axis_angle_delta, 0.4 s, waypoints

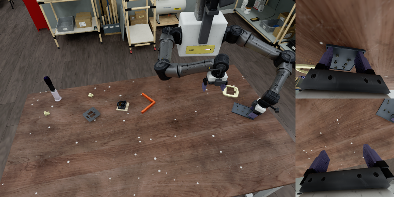R 534 -25 1049, 0 0 -100, 0 100 0, 94. L 516 313 779, -10 -19 -98, 87 -49 0, 61. Base. Camera 1284 -392 1824, -66 -1 -75, 2 100 -2

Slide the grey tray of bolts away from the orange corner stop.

right position: 0.0 0.1 0.0; rotation: 0.95 -0.32 -0.02 0.1
left position: 0.1 1.0 3.4; rotation: 0.72 -0.28 0.63 4.6; gripper: 9.4
base: 0.0 0.0 0.0
